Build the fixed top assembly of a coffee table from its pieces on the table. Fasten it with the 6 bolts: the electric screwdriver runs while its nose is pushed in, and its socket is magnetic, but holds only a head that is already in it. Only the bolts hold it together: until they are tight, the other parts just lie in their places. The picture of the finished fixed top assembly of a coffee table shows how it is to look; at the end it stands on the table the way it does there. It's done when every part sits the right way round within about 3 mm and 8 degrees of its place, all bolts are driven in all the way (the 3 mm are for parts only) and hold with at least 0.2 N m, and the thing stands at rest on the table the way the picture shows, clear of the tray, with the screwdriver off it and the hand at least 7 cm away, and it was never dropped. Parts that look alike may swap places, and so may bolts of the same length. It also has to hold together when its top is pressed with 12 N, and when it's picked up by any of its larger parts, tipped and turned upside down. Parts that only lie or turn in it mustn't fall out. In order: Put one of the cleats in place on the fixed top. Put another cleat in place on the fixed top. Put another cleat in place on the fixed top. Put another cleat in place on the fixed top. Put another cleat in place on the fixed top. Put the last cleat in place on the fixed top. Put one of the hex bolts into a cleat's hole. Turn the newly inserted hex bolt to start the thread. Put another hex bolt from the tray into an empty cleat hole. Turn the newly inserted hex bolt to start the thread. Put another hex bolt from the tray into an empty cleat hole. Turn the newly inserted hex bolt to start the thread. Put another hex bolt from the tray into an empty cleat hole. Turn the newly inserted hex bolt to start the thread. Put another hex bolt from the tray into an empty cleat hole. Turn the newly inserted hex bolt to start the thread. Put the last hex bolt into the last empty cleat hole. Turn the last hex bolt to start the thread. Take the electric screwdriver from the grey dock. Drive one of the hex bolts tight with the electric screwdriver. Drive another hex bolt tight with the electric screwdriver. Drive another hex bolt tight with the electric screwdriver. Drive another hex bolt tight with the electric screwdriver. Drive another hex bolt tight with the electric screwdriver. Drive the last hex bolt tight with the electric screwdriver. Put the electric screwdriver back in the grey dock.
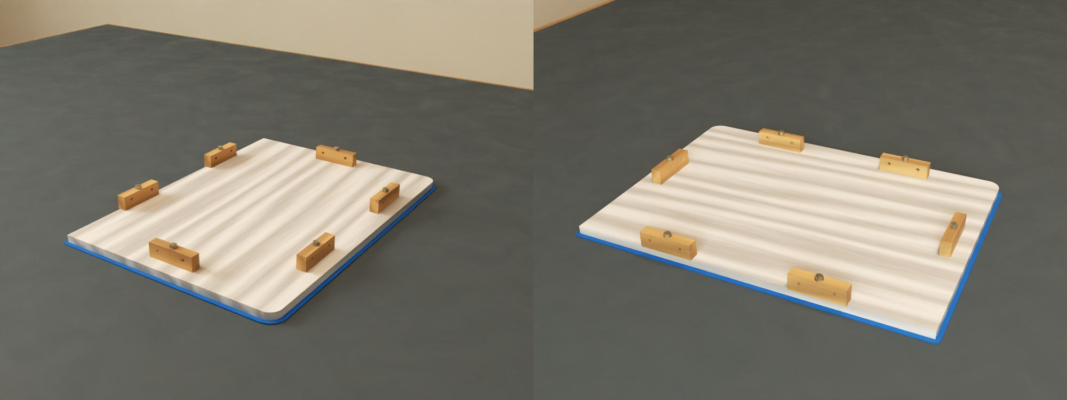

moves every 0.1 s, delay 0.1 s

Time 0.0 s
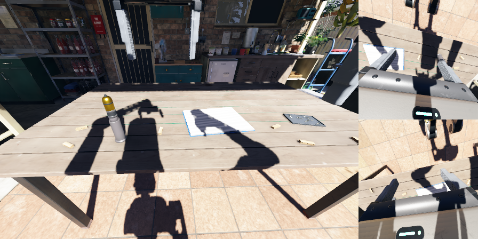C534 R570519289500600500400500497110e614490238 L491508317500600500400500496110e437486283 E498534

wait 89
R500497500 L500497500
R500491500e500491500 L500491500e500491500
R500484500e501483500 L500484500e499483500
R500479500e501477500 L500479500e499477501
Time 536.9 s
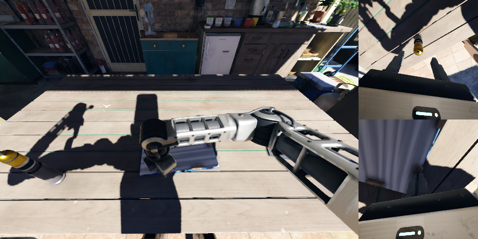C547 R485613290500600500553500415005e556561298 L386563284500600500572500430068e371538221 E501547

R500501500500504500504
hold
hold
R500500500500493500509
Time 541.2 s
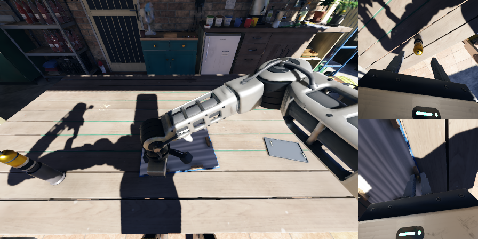C547 R485612290499600500497500400005e551533305 L386563284500600500572500430068e371538221 E501547

hold
R500500500500508500500
R500501500500529500500
R500501500500547500500
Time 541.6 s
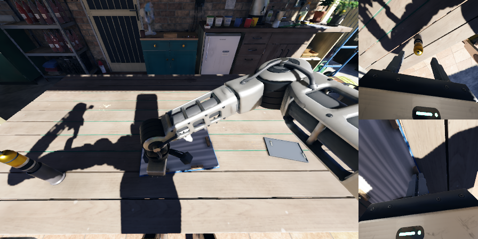C547 R485613290499600500486500401005e551533305 L386563284500600500572500430068e371538221 E501547

R500501500500554500500
R500502500500555500500e500503500
R500502500500554500500
R500502500500554500500
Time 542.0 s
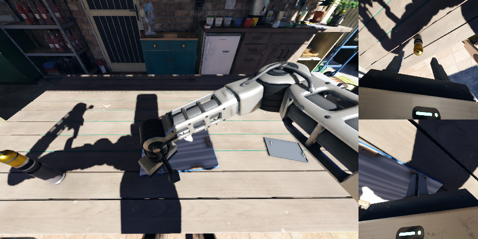C547 R484612290499600500414500450005e552534305 L386562284500600499572500430068e371538221 E501547

R500502500500555500500
R500502500500555500500
R501502500499554500500
R501502500499554500500
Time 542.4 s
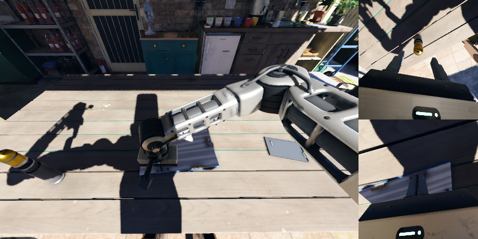C547 R484612290500600500404500529005e553537305 L386562284500600500572500430068e371538221 E501547

R501502500500555500500
R501502500500555500500
R501501500500554500500
R501502500500554499500
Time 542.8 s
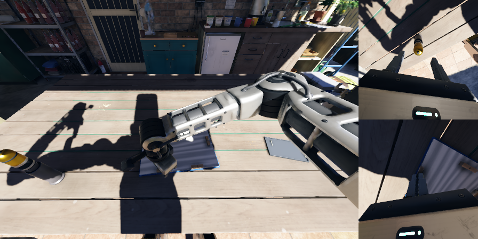C547 R484612290499600500448499585005e554541304 L386562284500600500572500430068e371538221 E501547

R501502500500554499500
R501502500500555500500
R501502500499555500500
R501501500499554500500
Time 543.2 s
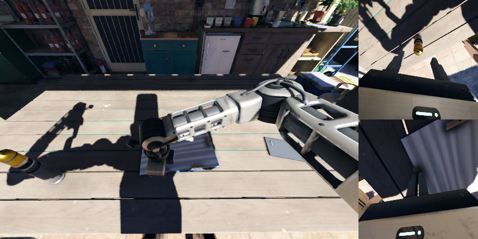C547 R484612290499600501527500596005e555545304 L386562284500600500572500430068e371538221 E501547

R501501500500554499500
R500502500500555499500
R500502500500555500500
R501502500500554500500
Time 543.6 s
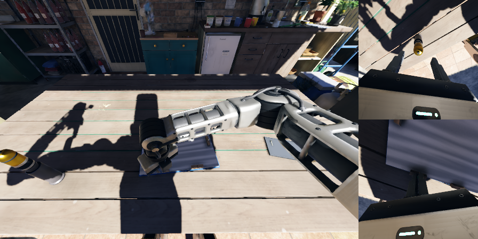C547 R484612290500600500589500545005e555550303 L386562284500600500572500430068e371538221 E501547

R500502500499554500500
R500501500499555500500
R500501500500555500500
R500501500500546500500
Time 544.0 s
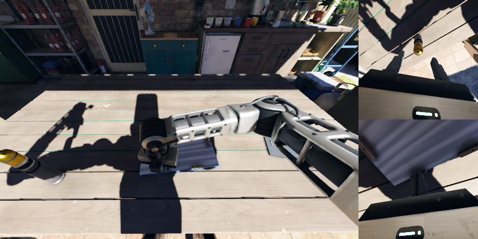C547 R484612290500600500590500456005e556555301 L386562284500600500572500430068e371538221 E501547

R500501500500525500500
hold
hold
hold
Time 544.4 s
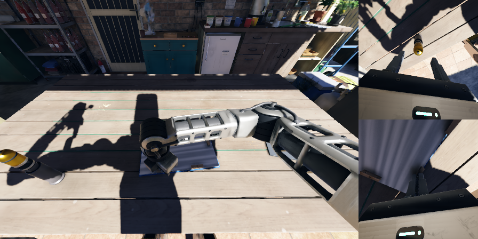C547 R484612290500600500578500437005e556557300 L386562284500600500572500430068e371538221 E501547

hold
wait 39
R500501500500499500515
R500501500500499500505
hold
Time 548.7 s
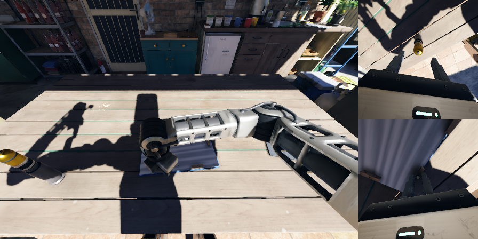C547 R485612290500600500578500438009e556557300 L386562284500600499572500430068e371538221 E501547

R500500500500500500500
R500500500500500500505
hold
hold
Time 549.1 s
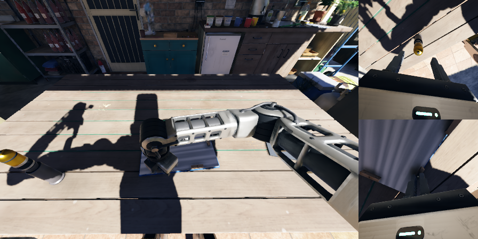C547 R485612290500600500578500438014e556557300 L386562284500600499572500430068e371538221 E501547

hold
R500499500
R501494500
R504489501
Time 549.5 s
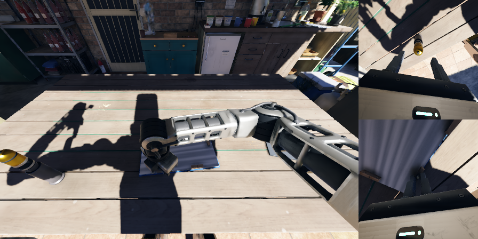C547 R485611290500600500578500438014e556557300 L386562284500600499572500430068e371538221 E501547

R515490504500498500500
R528494508500495500500
R541497511500494500500
R549498513500493500500
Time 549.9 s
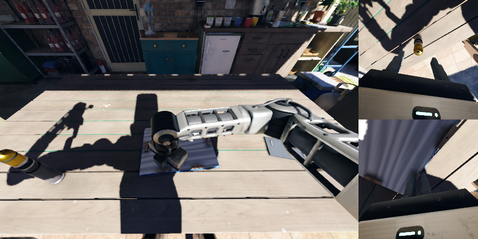C547 R496608293500600500582500442014e568554300 L386562284500600499572500430068e371538221 E501547

R551500514500492500500
R550501514500492500524
R550501514500492499500
R552500514500492499500
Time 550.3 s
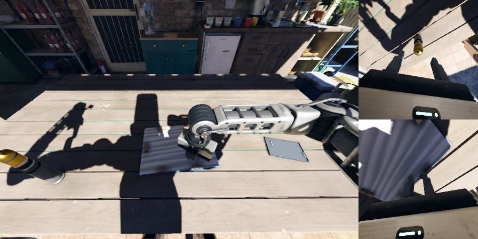C547 R518608300500600500588500453038e590550293 L386562284500600500572500430068e371538221 E501547

R552501513500492500500
R552501513500493500500
R552501514500493500500e535485470
R551501515500492499500
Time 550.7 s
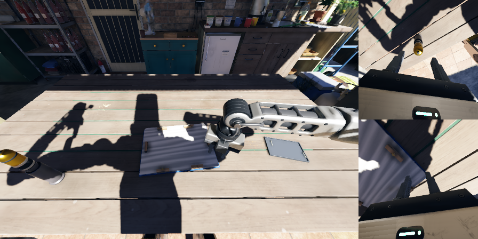C547 R541609306499600500593501463038e609545280 L386562284500600500572500430068e371538221 E501547

R551501516500492499500
R551500515500492500500
R551499514500492500500
R551499513500492500500
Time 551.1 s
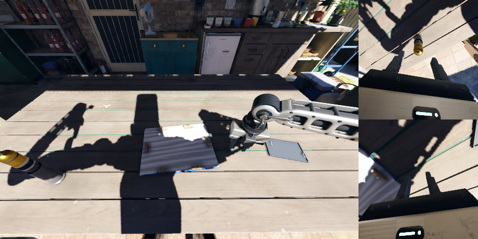C547 R567609313499600500597501476038e619541268 L386563284500600500572500430068e371538221 E501547

R550499514500492500500
R551500514500492499500
R552500514500492499500
R551501514500492500500
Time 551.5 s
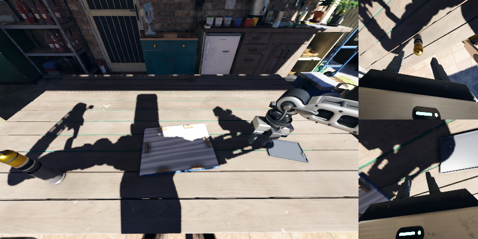C547 R586609319500600500599500486038e624538259 L386563284500600500572500430068e371538221 E501547

R548505513500493500500
R541509511500494499500e501497497
R527510507500496499500
R514509504501497500500
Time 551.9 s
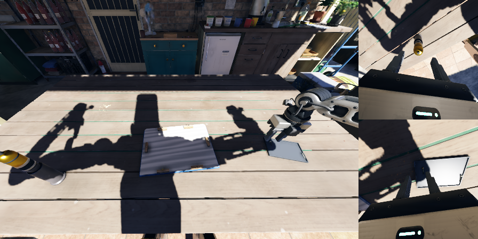C547 R604613323500600500600500495038e625538257 L385564284500600500572500430068e371538221 E501547

hold
R502501500
hold
R500500500
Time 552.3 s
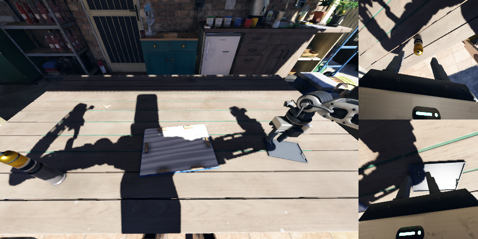C547 R605614324500600500600500496038e625538257 L386564284500600500572500430068e371538221 E501547

hold
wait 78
R500502500500503500475
R500507500500507500500
R500511501500508500500
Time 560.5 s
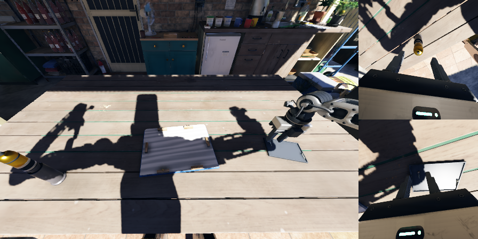C547 R605615324500600500600500493015e625539257 L386564284500600500572500430068e371538221 E501547

R501511500500506500500
R500509499500503500500
R500506500
R500504500
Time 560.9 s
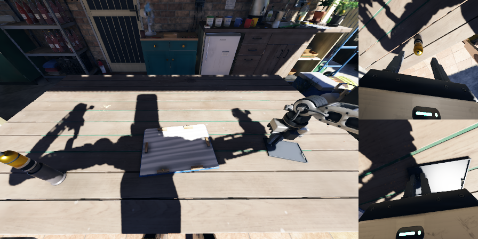C547 R605619324500600500599500486013e624540258 L386564284500600500572500430068e371538221 E501547

R500503500
R500502500
hold
R500501500500500500487
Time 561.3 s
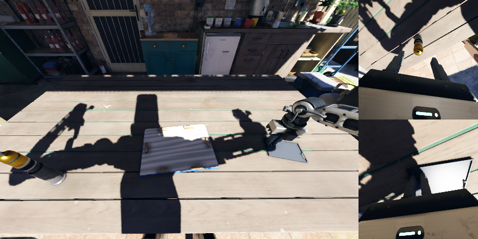C547 R605620324500600500599500486013e624540258 L386564284500600500572500430068e371538221 E501547

hold
hold
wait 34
R499497500
R499487500
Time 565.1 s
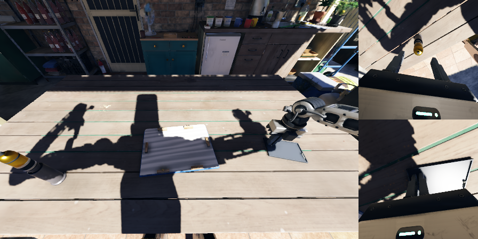C547 R605620324500600500599500486006e624540258 L386564284500600499572500430068e371538221 E501547

R497477501500498500500
R491474500500494500500
R482481500499488500500
R470491501499479500500
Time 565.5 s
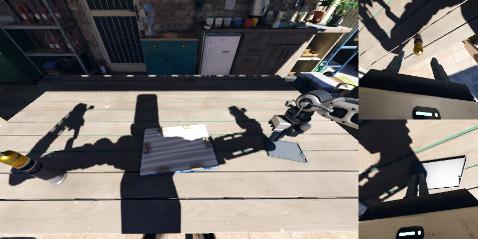C547 R601610324500600500600500495006e625538258 L386564284500600500572500430068e371538221 E501547

R460498500500473500500
R457500499500470500500
R457500498500470500500e492501518
R457500497500470500500
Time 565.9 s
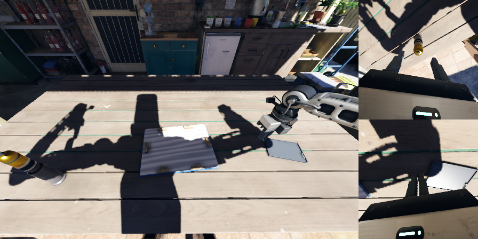C547 R585610323500600500595500533006e621539264 L386563284500600499572500430068e371539221 E501547

R458499498500470500500
R457500499500469501500
R457501500500469501500
R457501499500470500500
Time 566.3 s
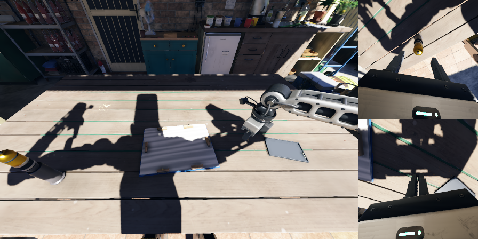C547 R564609323500600500565500576006e616540274 L386562284500600500572500430068e371538221 E501547

R457501498500470500500
R458501499500470500500
R458501499500469500500
R457501500500469500500e473500525
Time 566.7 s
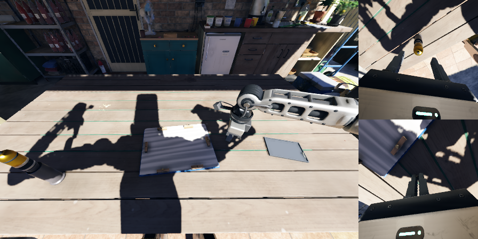C547 R545609322500600500524500597006e606542284 L386562284500600499572500430068e371538221 E501547

R456500500500470501500
R456500499500470501500
R457500498500470500500
R458501498500471500500
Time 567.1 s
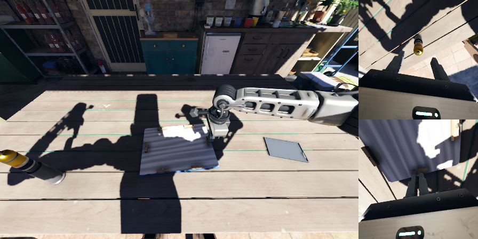C547 R528609321500600500483500599006e592542294 L386562284500600499572500430068e371538221 E501547

R463507499500475500500
R472518500500481501500
R483521500500488501500
R493515500
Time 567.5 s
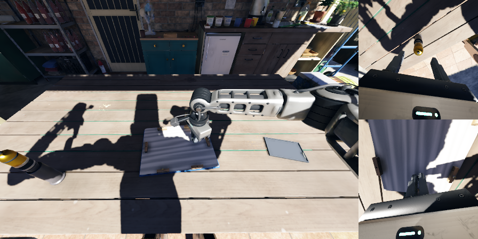C547 R514615321500600500450500587006e581546299 L386562284500600499572500430068e371538221 E501547

R499508500501499500500
R501505501
R500503501
hold
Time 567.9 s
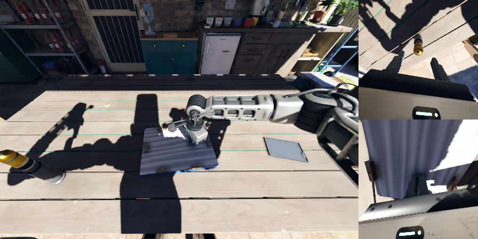C547 R513618321500600500449500586006e580547299 L386562284500600500572500430068e371538221 E501547

hold
hold
hold
hold
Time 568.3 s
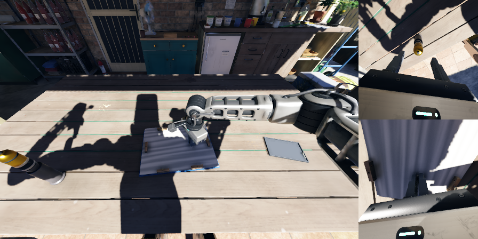C547 R513618321500600500449500586006e580547299 L386562284500600500572500430068e371538221 E501547

hold
hold
hold
hold
